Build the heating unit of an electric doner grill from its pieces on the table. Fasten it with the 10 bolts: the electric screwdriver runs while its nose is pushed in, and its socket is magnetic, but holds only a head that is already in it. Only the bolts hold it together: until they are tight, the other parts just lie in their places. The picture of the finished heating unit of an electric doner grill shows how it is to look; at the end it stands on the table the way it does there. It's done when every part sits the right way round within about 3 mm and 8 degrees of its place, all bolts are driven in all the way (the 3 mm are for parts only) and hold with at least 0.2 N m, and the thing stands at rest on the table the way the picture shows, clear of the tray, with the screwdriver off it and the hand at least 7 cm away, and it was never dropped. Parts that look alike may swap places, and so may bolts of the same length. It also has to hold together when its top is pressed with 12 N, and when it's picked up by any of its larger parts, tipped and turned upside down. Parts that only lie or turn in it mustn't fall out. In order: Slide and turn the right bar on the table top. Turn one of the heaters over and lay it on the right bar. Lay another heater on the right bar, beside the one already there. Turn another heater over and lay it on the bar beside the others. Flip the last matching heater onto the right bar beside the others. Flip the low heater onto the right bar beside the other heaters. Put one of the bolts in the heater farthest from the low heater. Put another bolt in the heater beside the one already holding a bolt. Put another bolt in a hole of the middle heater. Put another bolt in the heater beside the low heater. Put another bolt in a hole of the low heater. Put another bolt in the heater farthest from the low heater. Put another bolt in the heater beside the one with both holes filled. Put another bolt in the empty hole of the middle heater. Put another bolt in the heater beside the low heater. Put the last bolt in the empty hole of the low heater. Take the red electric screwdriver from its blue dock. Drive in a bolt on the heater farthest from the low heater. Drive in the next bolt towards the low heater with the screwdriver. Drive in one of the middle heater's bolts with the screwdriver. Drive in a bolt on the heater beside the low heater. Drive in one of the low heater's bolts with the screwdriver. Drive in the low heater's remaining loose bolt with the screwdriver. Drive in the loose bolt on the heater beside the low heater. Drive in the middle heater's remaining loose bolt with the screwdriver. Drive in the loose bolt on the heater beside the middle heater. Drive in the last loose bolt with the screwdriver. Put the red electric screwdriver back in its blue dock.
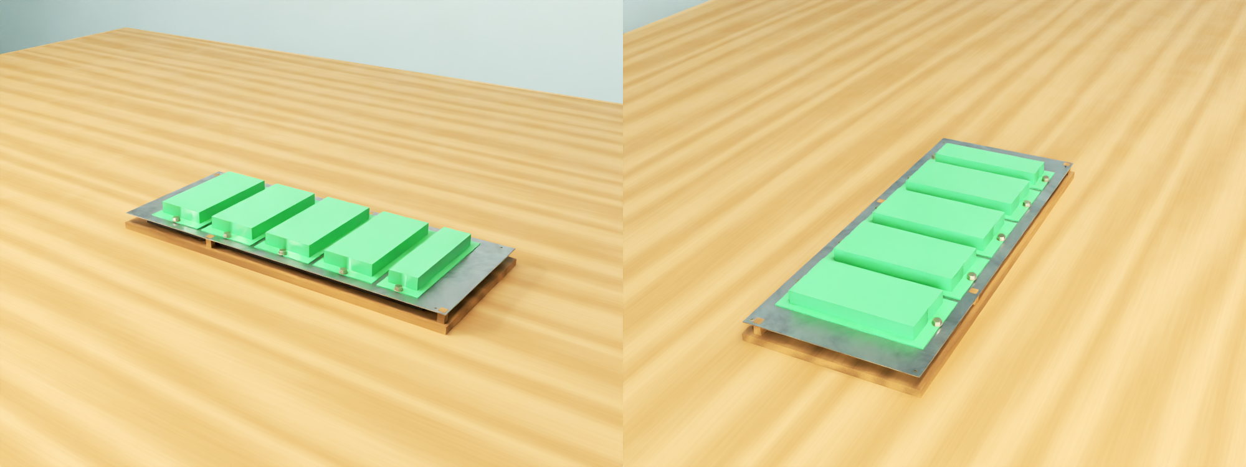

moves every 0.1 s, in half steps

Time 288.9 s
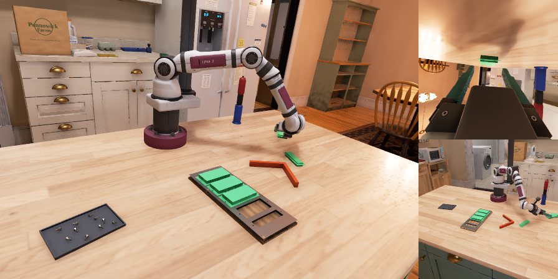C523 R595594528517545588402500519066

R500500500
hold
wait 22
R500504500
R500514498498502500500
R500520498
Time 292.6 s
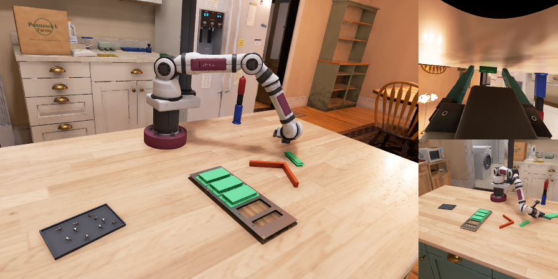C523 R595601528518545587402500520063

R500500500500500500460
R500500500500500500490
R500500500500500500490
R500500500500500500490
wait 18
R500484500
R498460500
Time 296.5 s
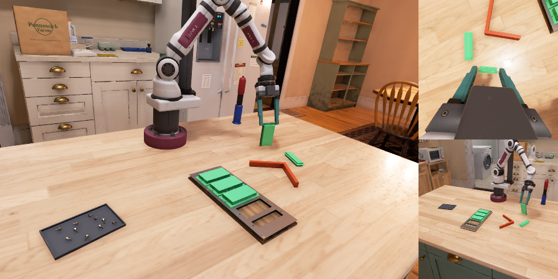C523 R564575485517590460402510483052

R443496454432492498500
R446502456434490498500
R449508459434490498500
R462520472448492496500
R479534489473496498500
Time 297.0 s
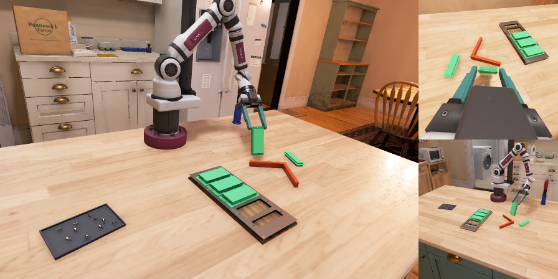C523 R553577476524558422404502472052

R487540507490498500500
R490536525
R489534540
R487542540
R489546538
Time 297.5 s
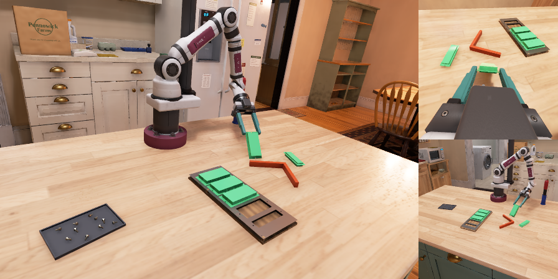C523 R550586484524555420404501471052

R490552533
R491556529
R492556527
R494550524
R493542520
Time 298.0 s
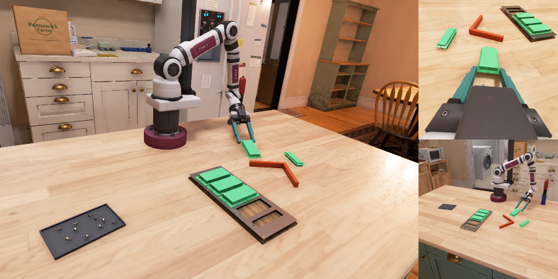C523 R547599491524555420404500471052

R495528514
R498514507504500501500
hold
hold
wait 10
R500500500500500500514
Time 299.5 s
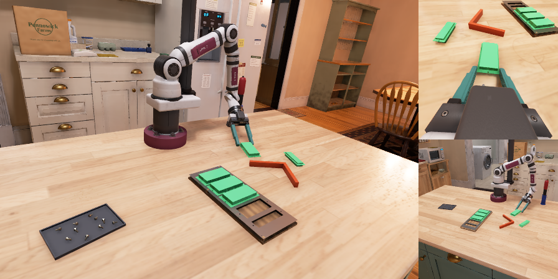C523 R547601492524556421404501471052

R500500500500500500509
hold
hold
hold
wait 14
R500498500
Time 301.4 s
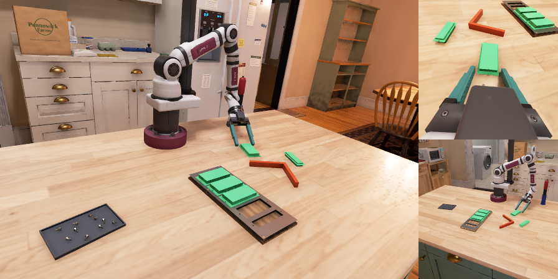C523 R547601492524556421404501471061

R500484502
R502468501502500500497
R503466495516500504507
R505470486531502509500
R507480480547502513500
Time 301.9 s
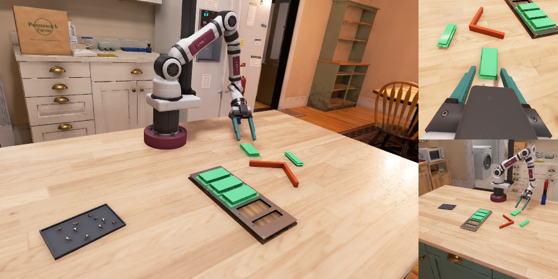C523 R548594491521569431404501472058

R508488475556502517500
R506494474558500519500
R506494476556500517500
R505492480549500515500
R506490484540500511500
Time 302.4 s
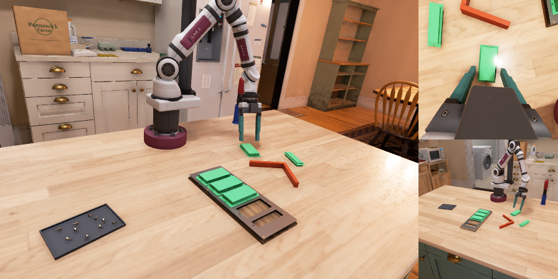C523 R549593485508595471404500472058

R505494486533500508500
R505496488529500507500
R503498489527500508500
R502502489527500508500
R500514492520500507500
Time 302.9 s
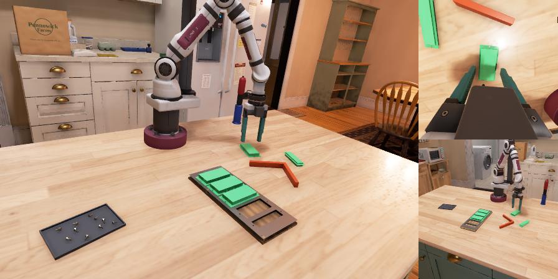C523 R550592482501600497404500473058

R501524496511500503500
R500522498
hold
hold
hold
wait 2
